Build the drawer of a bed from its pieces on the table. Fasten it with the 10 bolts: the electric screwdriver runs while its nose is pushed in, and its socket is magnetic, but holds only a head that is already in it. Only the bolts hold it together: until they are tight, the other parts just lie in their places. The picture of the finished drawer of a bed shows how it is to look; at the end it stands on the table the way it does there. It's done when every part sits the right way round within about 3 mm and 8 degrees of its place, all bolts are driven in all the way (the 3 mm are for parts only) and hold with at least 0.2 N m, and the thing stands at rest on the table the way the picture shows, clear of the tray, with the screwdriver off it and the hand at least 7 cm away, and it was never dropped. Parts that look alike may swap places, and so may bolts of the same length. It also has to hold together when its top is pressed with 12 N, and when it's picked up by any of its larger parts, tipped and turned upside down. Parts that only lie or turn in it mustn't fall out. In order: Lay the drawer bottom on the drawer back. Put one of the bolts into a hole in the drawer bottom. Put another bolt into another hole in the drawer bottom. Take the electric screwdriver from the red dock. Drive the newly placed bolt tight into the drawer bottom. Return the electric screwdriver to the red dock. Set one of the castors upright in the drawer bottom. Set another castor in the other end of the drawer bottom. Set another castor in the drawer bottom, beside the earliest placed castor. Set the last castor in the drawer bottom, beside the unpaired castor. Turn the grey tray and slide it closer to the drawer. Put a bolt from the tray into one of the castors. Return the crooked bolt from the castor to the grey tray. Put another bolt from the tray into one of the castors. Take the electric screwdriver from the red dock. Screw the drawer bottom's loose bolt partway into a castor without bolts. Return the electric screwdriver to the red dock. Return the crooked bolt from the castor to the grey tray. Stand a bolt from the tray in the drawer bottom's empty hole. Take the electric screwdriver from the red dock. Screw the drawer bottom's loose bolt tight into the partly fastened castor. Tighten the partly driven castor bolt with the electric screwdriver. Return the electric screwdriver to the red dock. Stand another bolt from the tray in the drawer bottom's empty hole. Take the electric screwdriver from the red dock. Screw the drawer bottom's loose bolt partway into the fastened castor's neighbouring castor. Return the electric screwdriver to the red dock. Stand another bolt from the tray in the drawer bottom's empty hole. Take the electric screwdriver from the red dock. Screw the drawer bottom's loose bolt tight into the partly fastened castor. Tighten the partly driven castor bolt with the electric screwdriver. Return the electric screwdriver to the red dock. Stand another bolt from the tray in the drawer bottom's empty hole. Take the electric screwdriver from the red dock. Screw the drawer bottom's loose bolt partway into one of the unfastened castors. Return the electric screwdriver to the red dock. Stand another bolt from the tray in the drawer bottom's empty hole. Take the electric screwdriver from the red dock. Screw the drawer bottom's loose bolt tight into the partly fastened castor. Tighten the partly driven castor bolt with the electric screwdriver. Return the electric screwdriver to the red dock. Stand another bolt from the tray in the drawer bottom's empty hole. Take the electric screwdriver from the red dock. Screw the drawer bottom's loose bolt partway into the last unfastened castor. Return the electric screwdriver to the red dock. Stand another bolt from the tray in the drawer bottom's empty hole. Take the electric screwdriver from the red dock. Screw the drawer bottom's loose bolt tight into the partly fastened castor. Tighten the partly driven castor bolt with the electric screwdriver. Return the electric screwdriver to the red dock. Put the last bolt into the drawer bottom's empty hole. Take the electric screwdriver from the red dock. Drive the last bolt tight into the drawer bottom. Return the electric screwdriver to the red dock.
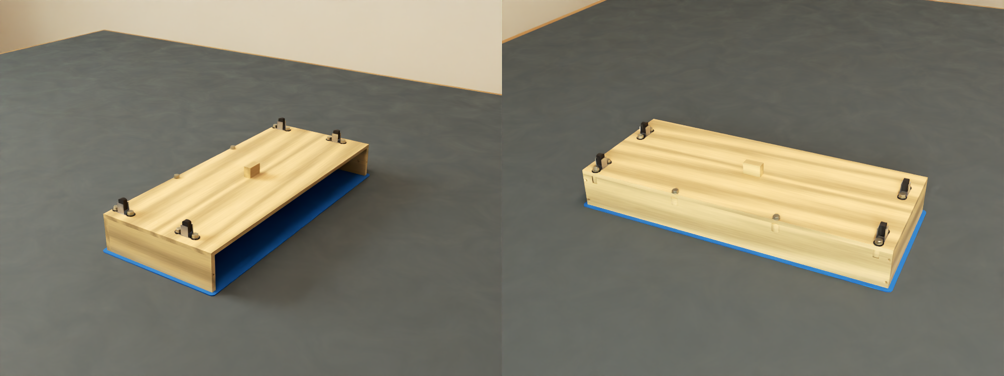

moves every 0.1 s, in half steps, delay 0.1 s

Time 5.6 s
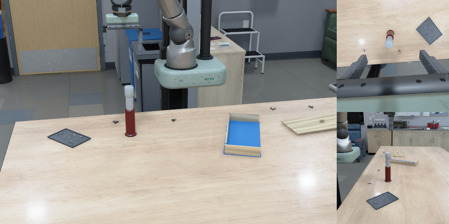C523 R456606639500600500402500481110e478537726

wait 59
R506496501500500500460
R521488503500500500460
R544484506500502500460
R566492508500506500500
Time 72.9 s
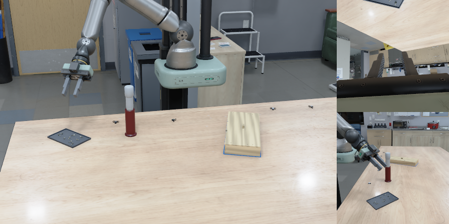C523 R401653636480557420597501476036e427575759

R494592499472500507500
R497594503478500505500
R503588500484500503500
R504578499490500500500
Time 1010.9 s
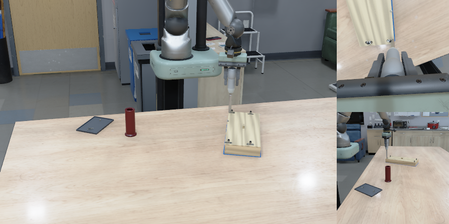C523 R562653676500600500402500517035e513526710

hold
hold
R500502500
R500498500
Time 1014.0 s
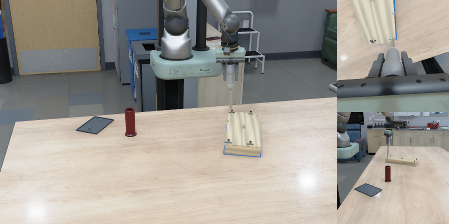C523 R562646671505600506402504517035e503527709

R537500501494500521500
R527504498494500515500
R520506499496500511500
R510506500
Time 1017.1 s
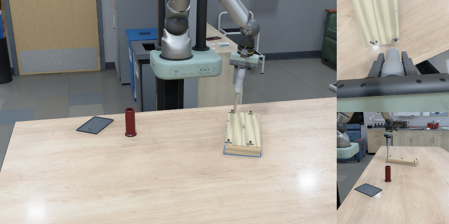C523 R570652675489599501402489517035e520530706

hold
R500506500
hold
hold
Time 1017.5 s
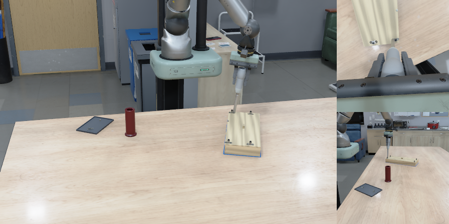C523 R570652675489599501402489517035e521530706

hold
R500508500
hold
hold
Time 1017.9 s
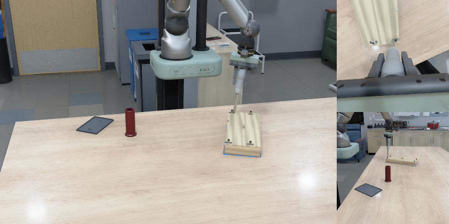C523 R570652675489599501402489517035e521530706

hold
hold
hold
hold
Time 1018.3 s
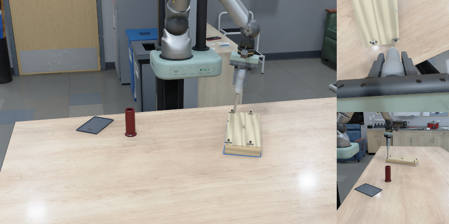C523 R570652675489599501402489517035e521530705

R499506498
hold
hold
hold
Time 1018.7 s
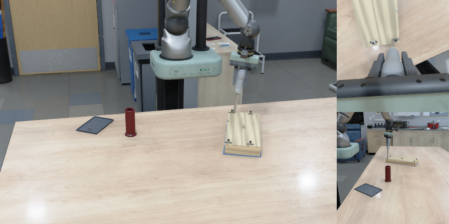C523 R570653675489599501402489517035e521530705

R500508500
hold
hold
hold
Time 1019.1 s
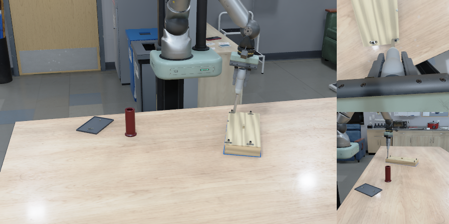C523 R570653675489599501402489517035e521530705

hold
hold
hold
hold
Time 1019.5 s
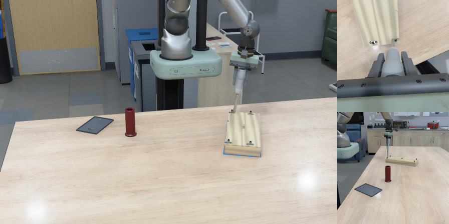C523 R570653675489599501402489517035e521530705

hold
hold
R500502500
R502498499
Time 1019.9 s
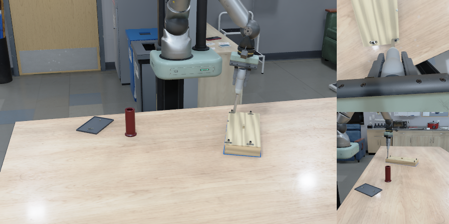C523 R570652675489599501402489517035e521530705

hold
R500502500
hold
hold
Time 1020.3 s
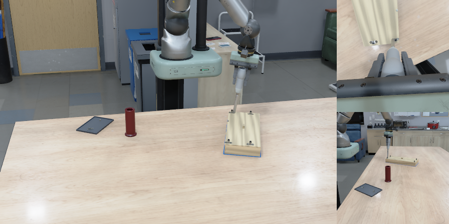C523 R570652675489599501402489517035e521530706

hold
hold
hold
hold
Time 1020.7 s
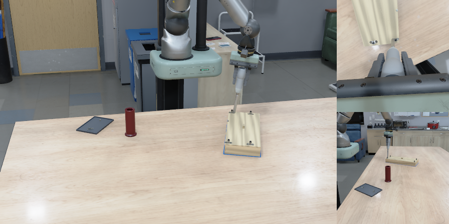C523 R570652675489599501402489517035e521530706

R503502497501502502500
R510502497504502507500
R523506497504500520500
R536508496506500529500
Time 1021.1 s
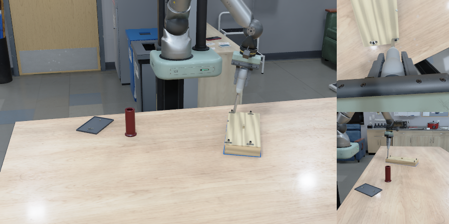C523 R572652674484599503403484518035e522531705

R539512494507500533500e569556461
R539512494507500531500
R529510494505500519500
R519504498502500509500
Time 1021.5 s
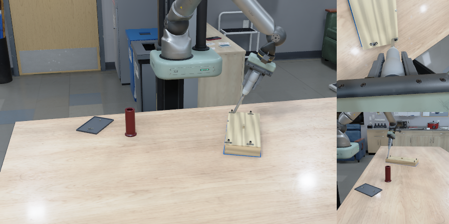C523 R580654673459591507410459516035e538542698

R507496499500500497500
R497490500500500490500
R490484500497500487500
R487482503497500487500
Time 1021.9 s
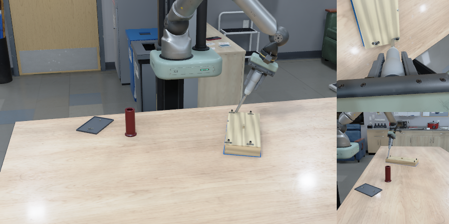C523 R580653673463593506409463516035e537542698

R483478504497500484500
R480476504498500481500
R481478505498500481500
R483482504497500484500
